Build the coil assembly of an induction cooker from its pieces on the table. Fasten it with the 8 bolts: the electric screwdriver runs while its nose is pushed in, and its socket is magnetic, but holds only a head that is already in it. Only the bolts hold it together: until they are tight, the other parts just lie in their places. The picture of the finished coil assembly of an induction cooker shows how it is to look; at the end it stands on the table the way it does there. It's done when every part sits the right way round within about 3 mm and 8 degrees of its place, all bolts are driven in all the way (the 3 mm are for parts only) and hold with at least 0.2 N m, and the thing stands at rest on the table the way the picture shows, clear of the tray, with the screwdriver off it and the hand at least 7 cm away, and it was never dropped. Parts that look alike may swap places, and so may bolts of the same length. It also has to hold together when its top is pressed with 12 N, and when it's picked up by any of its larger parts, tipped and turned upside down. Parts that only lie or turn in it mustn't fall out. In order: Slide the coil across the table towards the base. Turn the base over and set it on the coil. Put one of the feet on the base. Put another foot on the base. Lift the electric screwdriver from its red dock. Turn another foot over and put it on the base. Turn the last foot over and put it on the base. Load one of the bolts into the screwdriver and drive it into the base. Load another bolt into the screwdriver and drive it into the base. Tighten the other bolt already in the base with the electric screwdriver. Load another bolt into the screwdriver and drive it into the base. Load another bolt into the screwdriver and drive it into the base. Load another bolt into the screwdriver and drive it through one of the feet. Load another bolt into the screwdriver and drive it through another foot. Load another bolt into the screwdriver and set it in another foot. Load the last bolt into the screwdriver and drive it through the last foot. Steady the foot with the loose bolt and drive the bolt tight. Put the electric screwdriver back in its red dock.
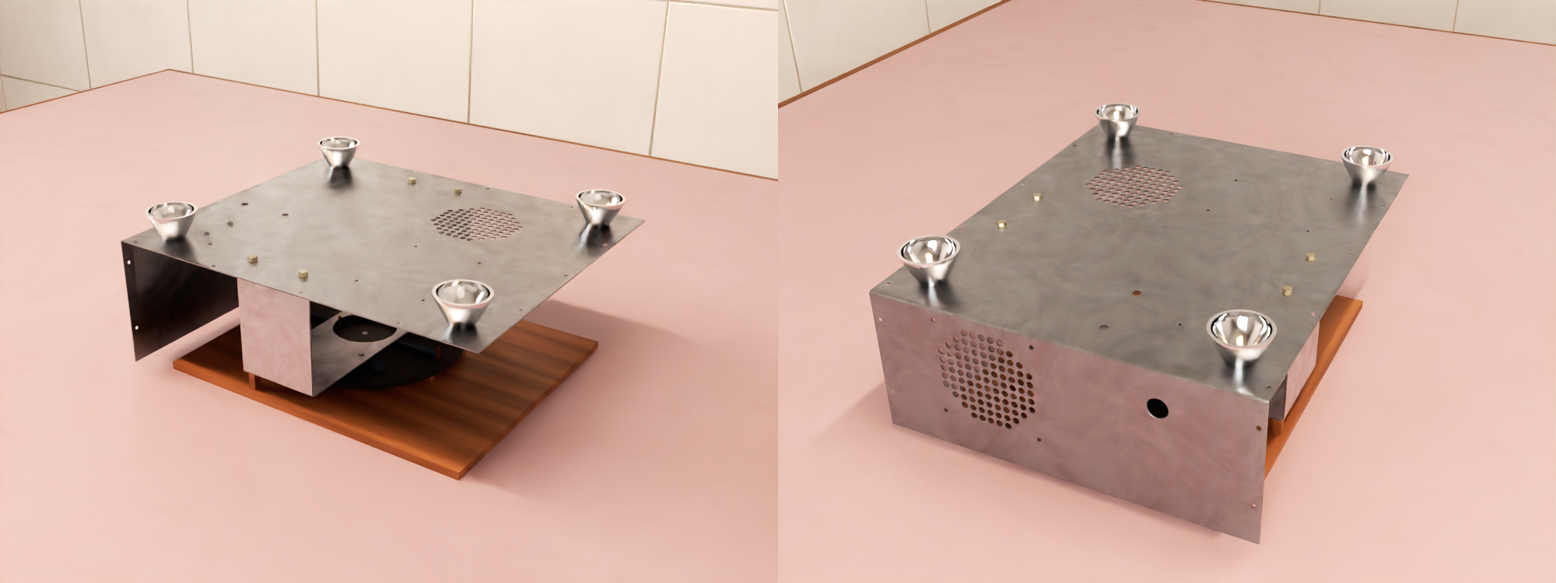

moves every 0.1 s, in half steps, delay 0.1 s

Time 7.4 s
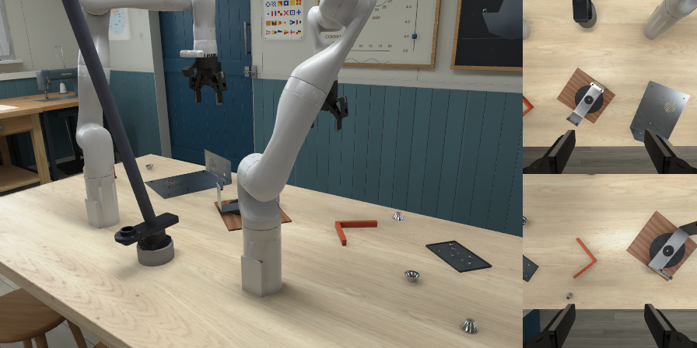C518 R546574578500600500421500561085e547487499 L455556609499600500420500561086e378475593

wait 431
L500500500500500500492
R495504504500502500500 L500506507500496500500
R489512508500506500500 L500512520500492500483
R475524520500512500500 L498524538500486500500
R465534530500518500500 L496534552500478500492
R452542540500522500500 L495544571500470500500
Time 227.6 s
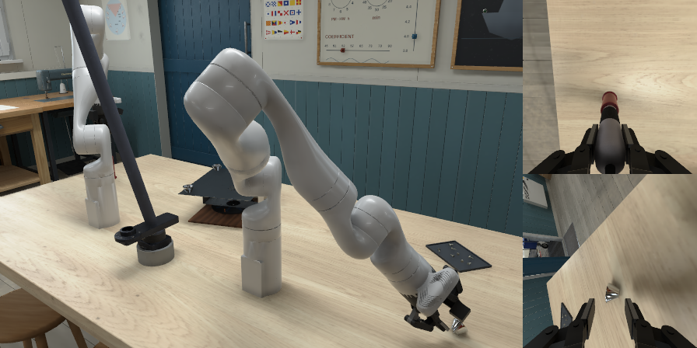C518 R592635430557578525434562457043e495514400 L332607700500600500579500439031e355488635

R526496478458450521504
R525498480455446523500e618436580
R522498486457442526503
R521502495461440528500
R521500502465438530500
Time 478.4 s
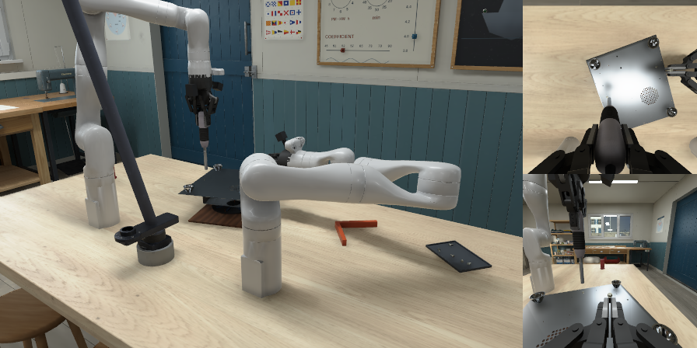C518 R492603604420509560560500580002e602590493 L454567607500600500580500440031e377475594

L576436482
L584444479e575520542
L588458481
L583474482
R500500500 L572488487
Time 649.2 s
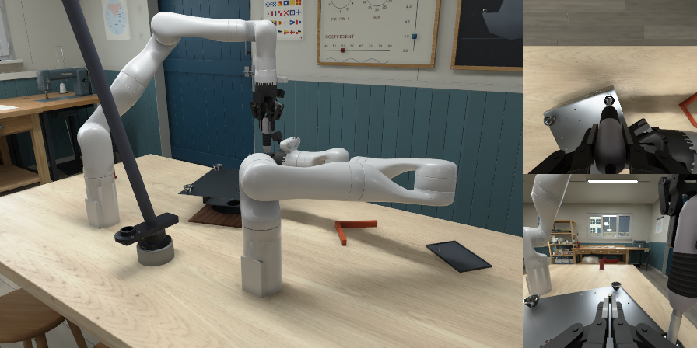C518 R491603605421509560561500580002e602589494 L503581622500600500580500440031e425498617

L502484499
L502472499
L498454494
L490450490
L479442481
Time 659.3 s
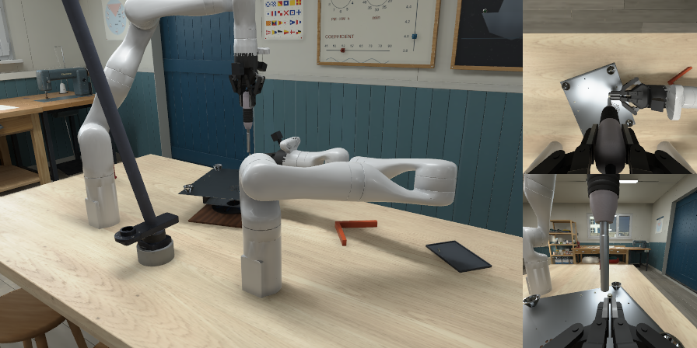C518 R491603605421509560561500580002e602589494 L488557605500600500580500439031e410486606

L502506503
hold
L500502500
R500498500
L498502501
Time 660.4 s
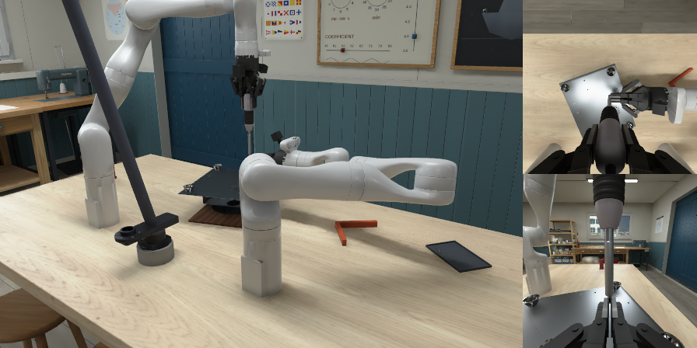C518 R491603605421509560561500580002e602589495 L489558605500600500580500439031e410486606

L498504501
hold
L501506502
hold
L503510500
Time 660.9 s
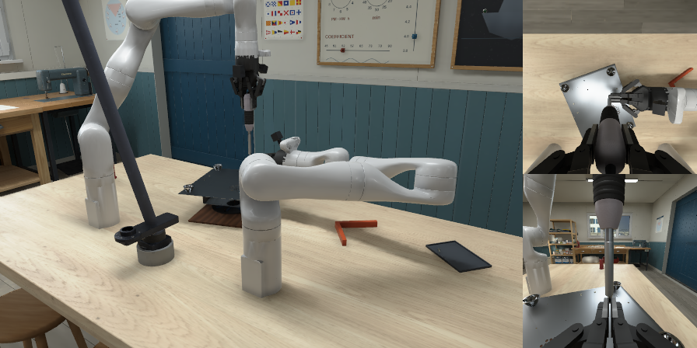C518 R491604605421509560561500579002e602589495 L489558606500600500580500439031e410486606

L500510500
L500510500
L502506499
hold
hold
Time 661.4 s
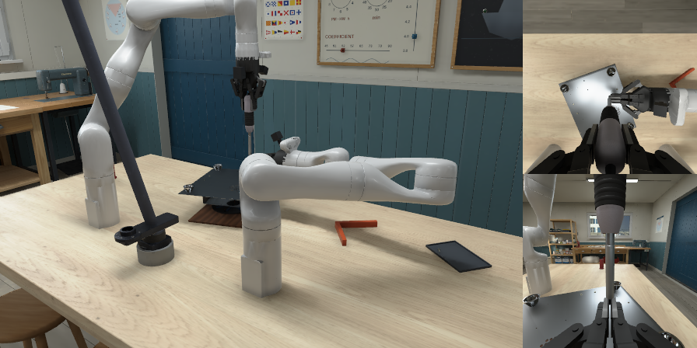C518 R491604605421509560561500580002e602589495 L489559606500600501580501440031e411486606

L502502499
L502498499
hold
hold
hold
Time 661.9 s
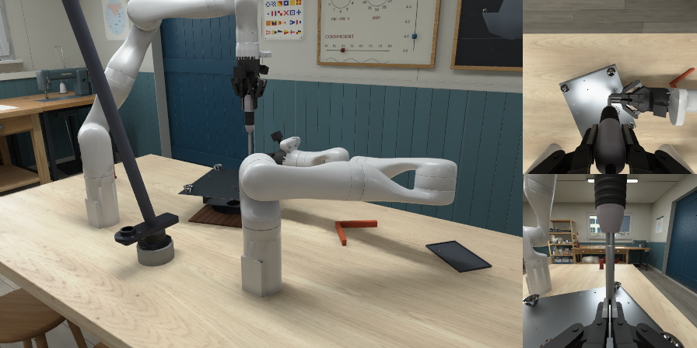C518 R491603605421509560561500580002e602589494 L489559606500600501580501440031e411486606

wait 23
R500498500500500500514
R499498498500500500506
hold
R501500502
hold
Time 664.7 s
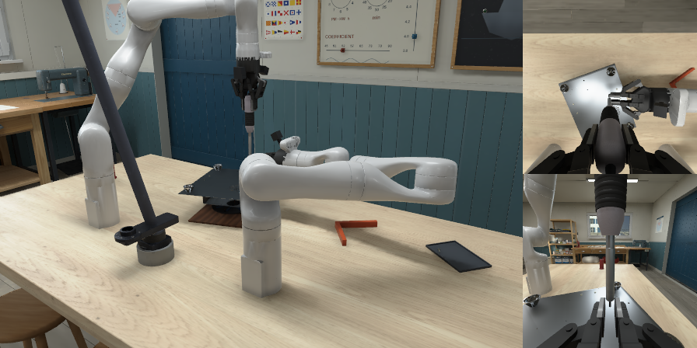C518 R491603605421509560561500580012e602588494 L489560606500600500580500439031e411486606

hold
L500488500
L500470500
R503500498 L497460502e504502505
R511498492 L490476507
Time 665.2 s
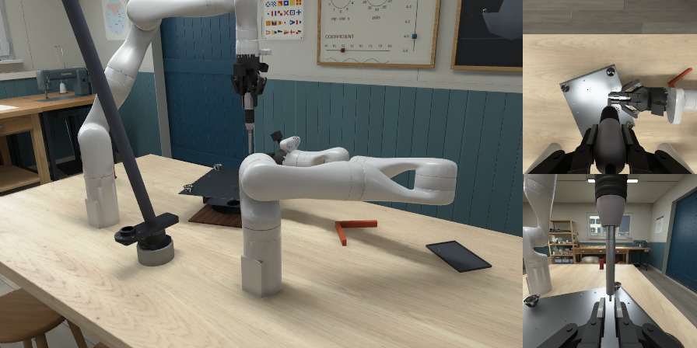C518 R491603605421509560561500580012e602589494 L489554605500600500579500439031e411486606

R524496482498500501500 L481498519
R542496469495500504500 L471506531
R560498457489500505500 L459504542
R577504449481502509500 L447508553
R585512443475504513500 L442508560
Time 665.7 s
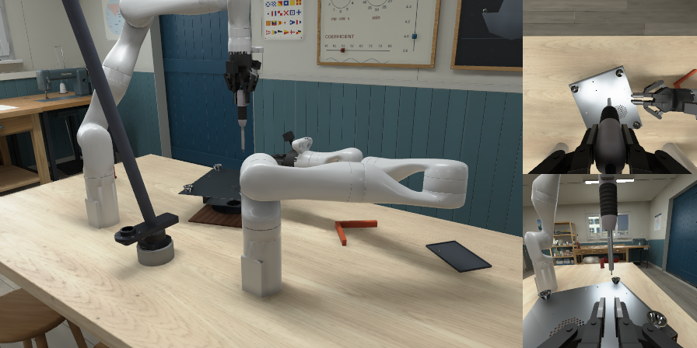C518 R504603595421511560561509579012e603584478 L480556615500600500580500439031e401483608

R588518444469504515500 L440508561
R585522443465504516500 L440508561
R585522443462504513500 L439508559
R586524442463504510500 L441510558
R586524445463506507500 L448514550
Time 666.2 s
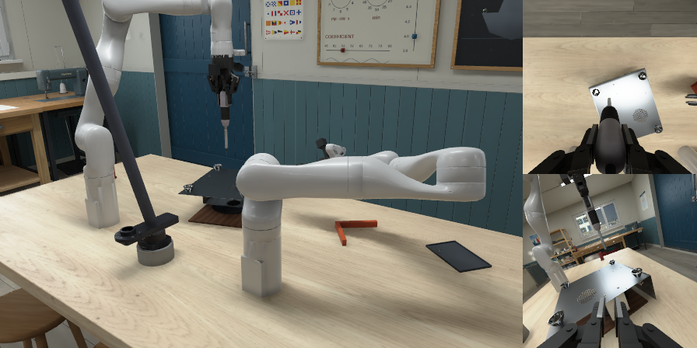C518 R527608580422520560562540568012e600569457 L464559631501600500580500439031e388479608

R587526447462508505500 L457518539
R589526445462508503500 L470520527
R592524443462508498500 L482522516
R591524441464508494500 L490526507
R590524440464508491500 L495528504
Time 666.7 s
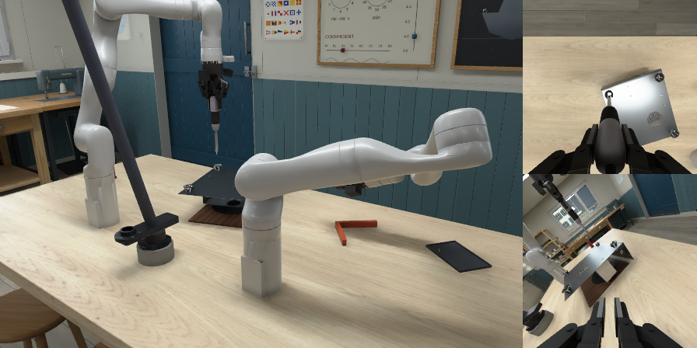C518 R550615564427539557567559545012e593548451 L457565637500600500580500439031e384478608

R590524440463510490500 L499528498
R593522440462510485500 L502522499
R591524441463510483500 L502514499
R592526443465512479500 L500506500
R590526444465512476500
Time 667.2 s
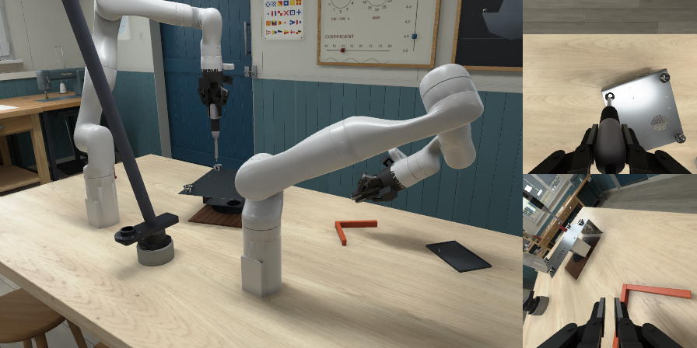C518 R574621548439564547578560518012e586529453 L456571637500600500580500439031e384478608

R591526441464510474500 L500498500
R589524443464510471500
R592524443465510466500
R594526442466508463500
R594528442465508461500
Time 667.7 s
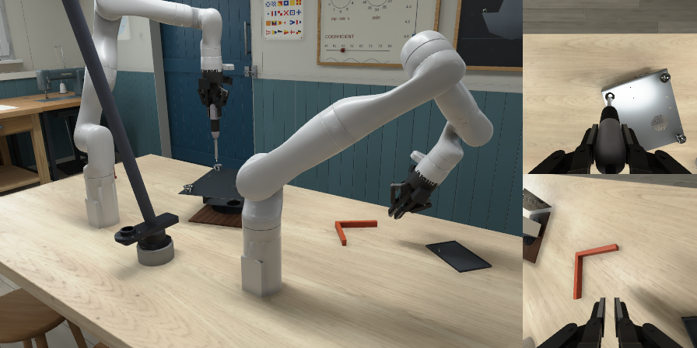C518 R601629531467591525593536491012e580515463 L456571637500600500580500439031e384478608

R593526440465508459500
R584524446468506459500
R573526454471504464500
R555528467476502470500
R533528481485500479500
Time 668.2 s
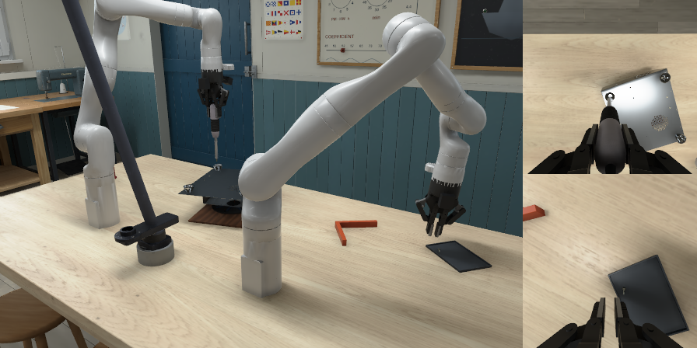C518 R619636518497600502598504482012e575507476 L456571637500600500580500439031e384478608

R517526490492500489496
R506522495e506508505
R501514502
hold
hold
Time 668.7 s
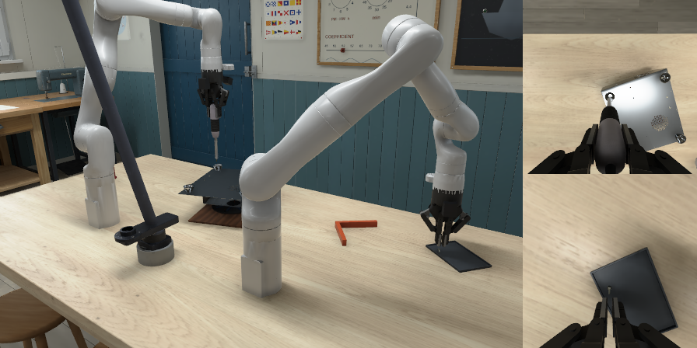C518 R621640518499600500598501482006e576508479 L456571637500600500580500439031e384478608

hold
hold
hold
hold
hold
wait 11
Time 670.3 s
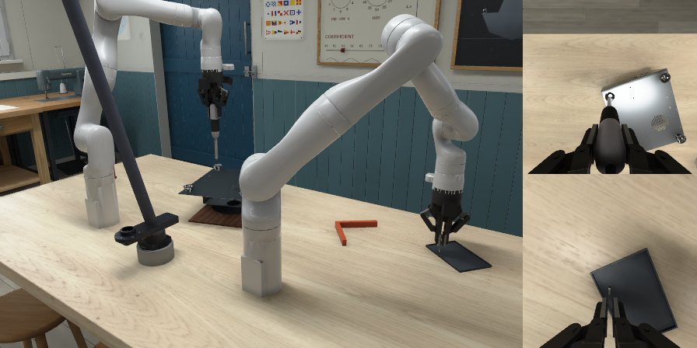C518 R621640518500600500598500482006e576508479 L456571637500600500580500439031e384478608

hold
hold
hold
hold
hold
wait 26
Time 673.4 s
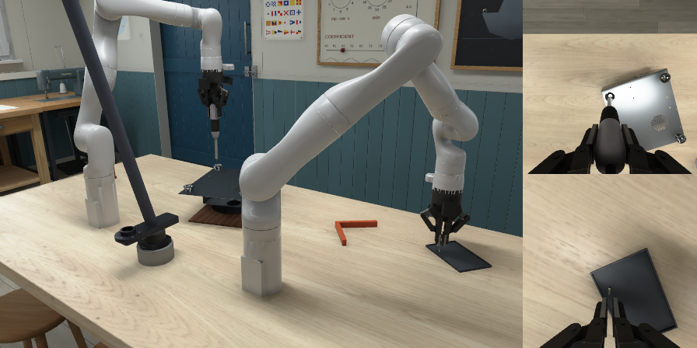C518 R621640518500600500598500482006e576508479 L456571637500600500580500439031e384478608

hold
hold
hold
hold
hold
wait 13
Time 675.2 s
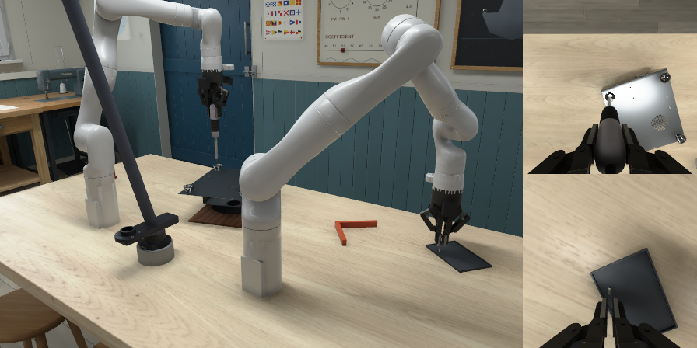C518 R621640518500600500598500482006e576508479 L456571637500600500580500439031e384478608

L502504499
L504510499
L504516499
L503518500
L500518500
L500516500
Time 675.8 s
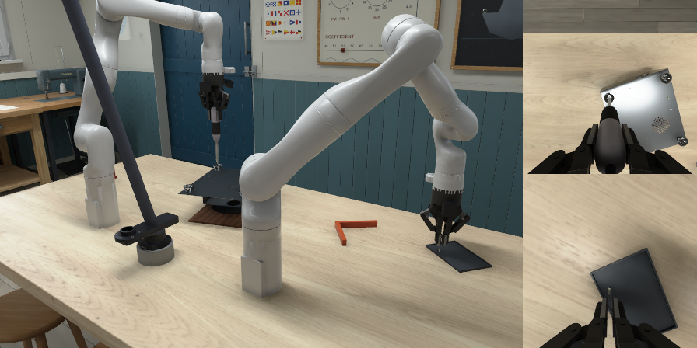C518 R621640518500600500598500482006e576508479 L457575637500600500580500439031e385479609

L500510500
L499506498
L500502500
L500502500
L500502500
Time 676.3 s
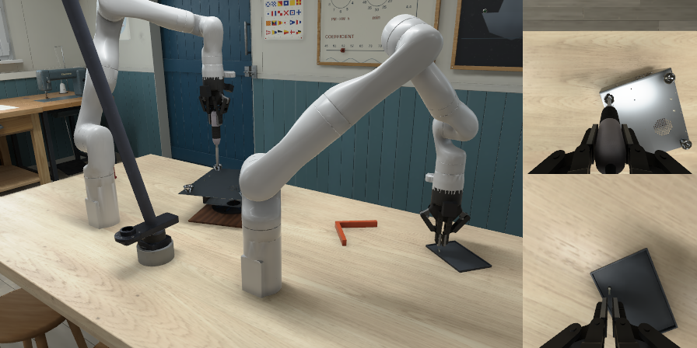C518 R621640518500600500598500482006e576508479 L457577637500600500580500439031e386479609

L500504500
hold
L500502500
hold
L500500500
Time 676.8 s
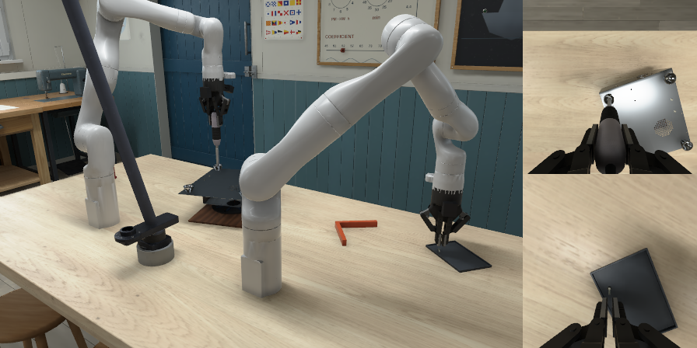C518 R621640518500600500598500482006e576508479 L457578637500600500580500439031e386479610

hold
hold
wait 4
L501496502
L501492502
L500492500
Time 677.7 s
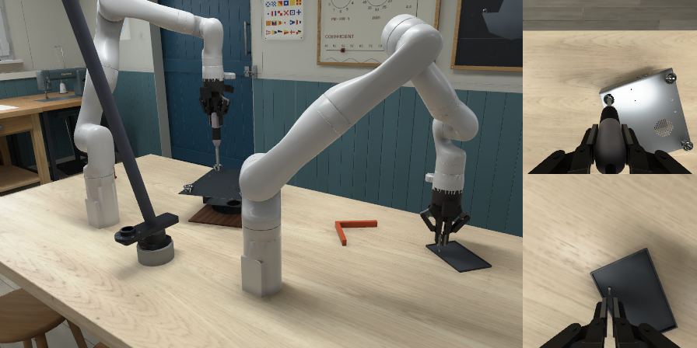C518 R621640518500600500598500482006e576508479 L457578637500600500580500439031e386479610

L500494500
hold
hold
L502502499
L502504499
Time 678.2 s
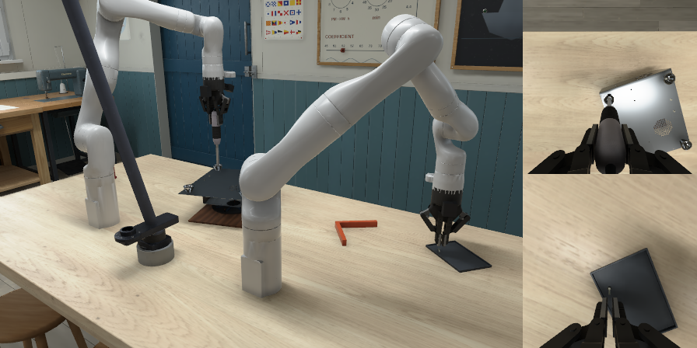C518 R621640518500600500598500482006e576508479 L458577637500600500580500439031e386479610

L499504498
hold
L500500500
hold
L500502500
hold
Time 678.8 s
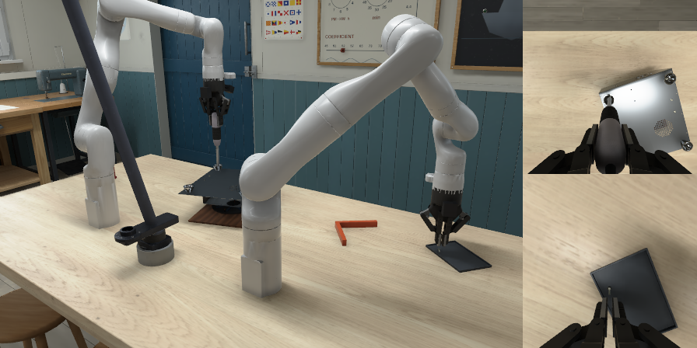C518 R621640518500600500598500482006e576508479 L457578637500600500580500439031e386479610

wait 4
L500500500
hold
L500496500
L498490501
L501484502
L501478502
L500476500
L499476498
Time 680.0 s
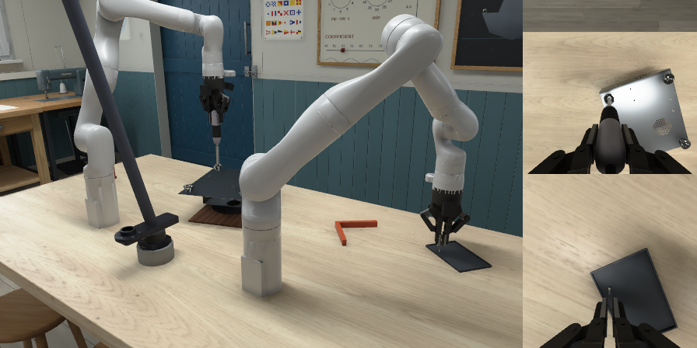C518 R621640518500600500598500482006e576508479 L457574637500600500580500439031e385479609

L500478500
L497482500
L497488500
hold
hold
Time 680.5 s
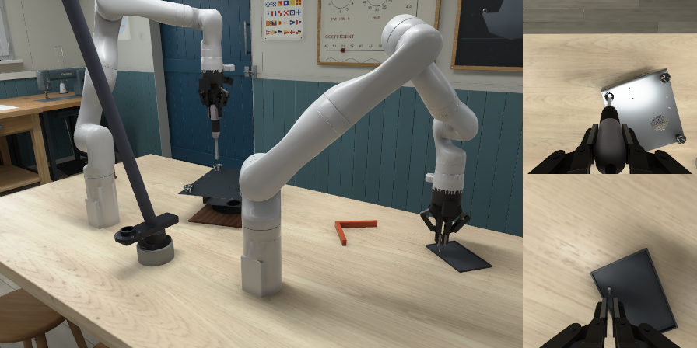C518 R621640518500600500598500482006e576508479 L457571637500600500580500439031e385478608

L500498500
hold
hold
hold
hold
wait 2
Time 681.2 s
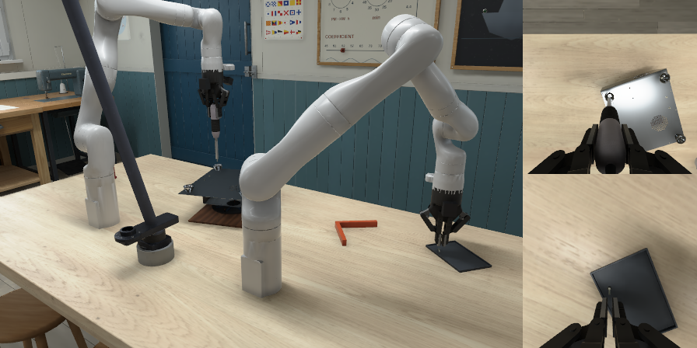C518 R621640518500600500598500482006e576508479 L457571637500600500580500439031e385478608

hold
hold
hold
hold
hold
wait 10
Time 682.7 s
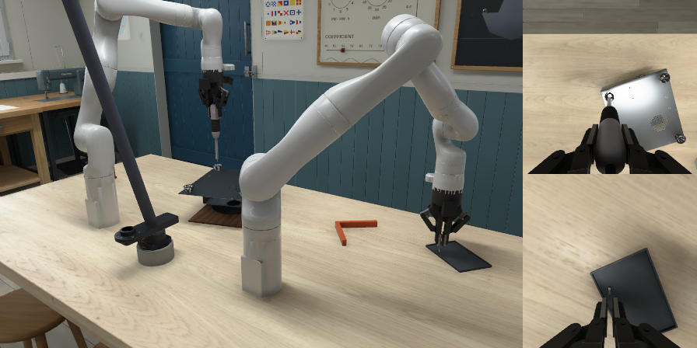C518 R621640518500600500598500482006e576508479 L457571637500600500580500439031e385478608

hold
hold
hold
hold
hold
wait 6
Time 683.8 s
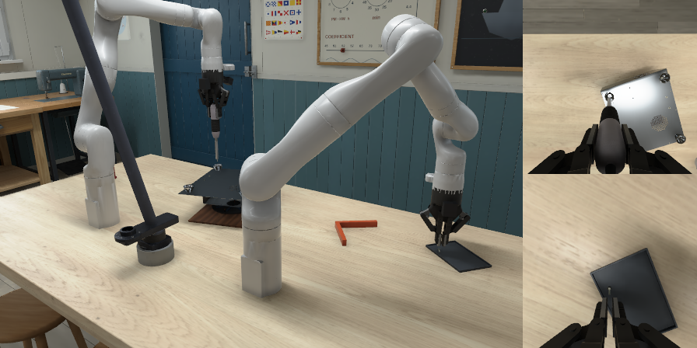C518 R621640518500600500598500482006e576508479 L457571637500600500580500439031e385478608

L500500500
L500506500
L502512499
L504518499e502504513
L504520499
L500518500
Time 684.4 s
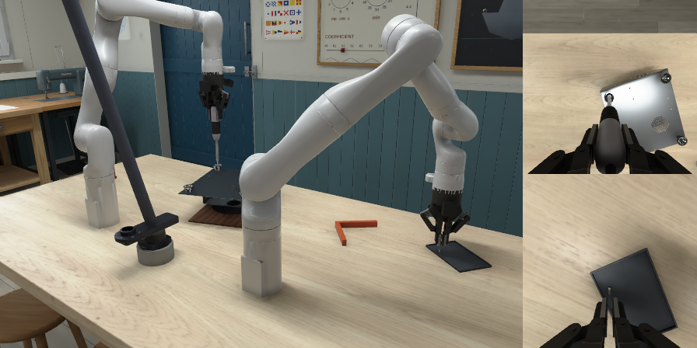C518 R621640518500600500598500482006e576508479 L457575637500600500580500439031e385479610

L500512500
L501506502
L501506502
L500504500
L499504498
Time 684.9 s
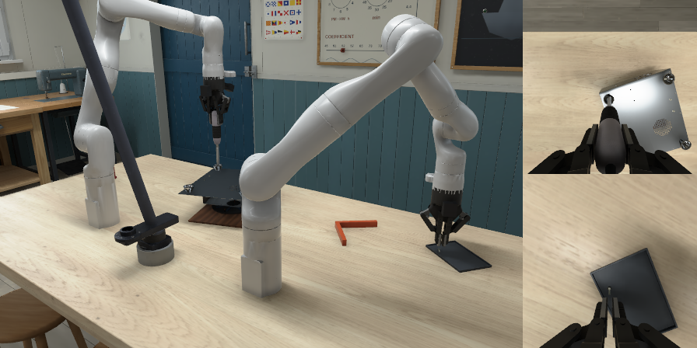C518 R621640518500600500598500482006e576508479 L458577637500600500580500439031e386479611

L500502500
hold
L500502500
hold
L500502500
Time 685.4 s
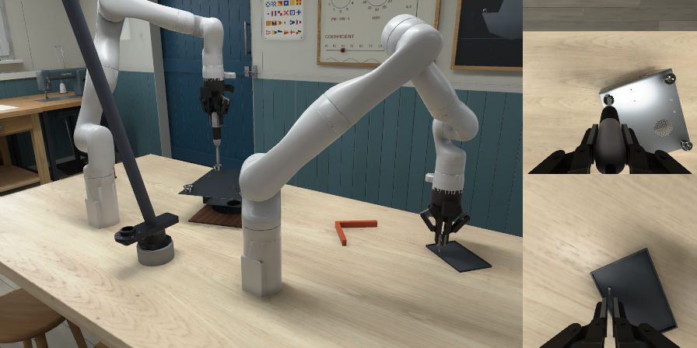C518 R621640518500600500598500482006e576508479 L458578637500600500580500439031e386479611

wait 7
L500498500
L500496500
L500492500
hold
L500494497
hold
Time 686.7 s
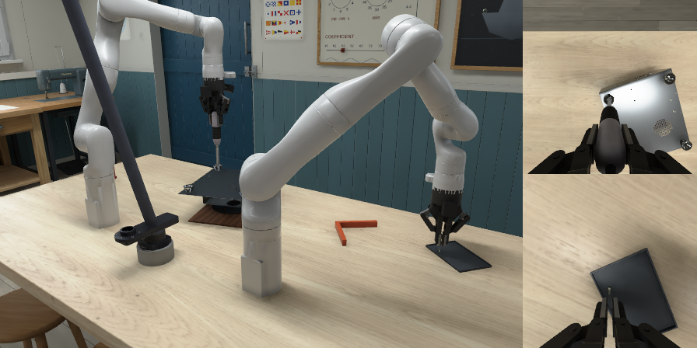C518 R621640518500600500598500482006e576508479 L457577637500600500580500439031e386479610

L502500499
L501502502
L500504500
hold
L500502500
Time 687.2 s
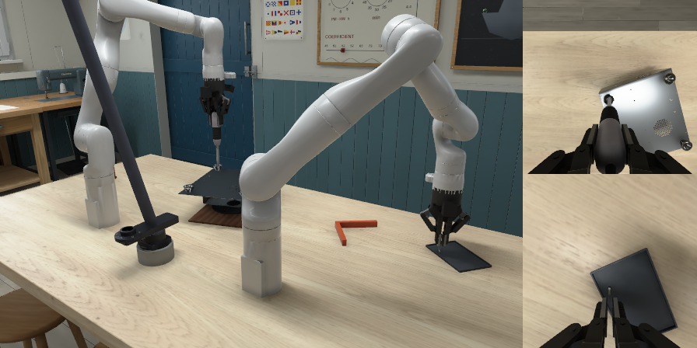C518 R621640518500600500598500482006e576508479 L458578637500600500580500439031e386479611

hold
L498502501
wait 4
L500500500
hold
L500496500
L500492500
L500486500
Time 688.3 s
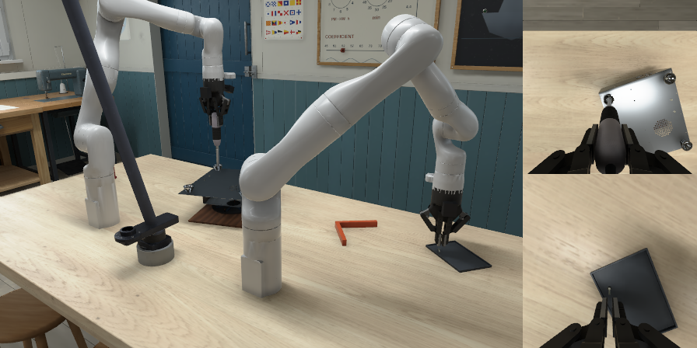C518 R621640518500600500598500482006e576508479 L457578637500600500580500439031e386479610

L500482500
L498480501
L498478501
L498476501
L498480501
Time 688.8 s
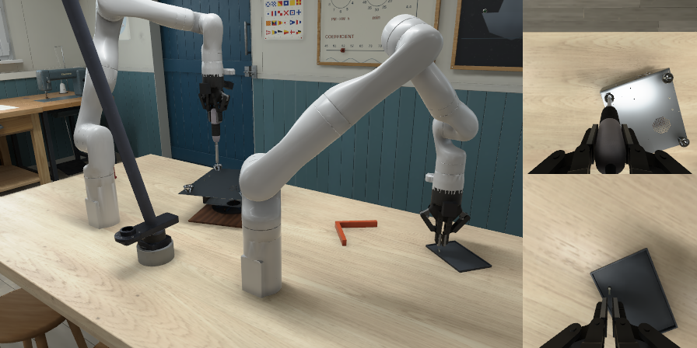C518 R621640518500600500598500482006e576508479 L457573637500600500580500439031e385478609

L497486500
L498490501
L501492502
hold
hold
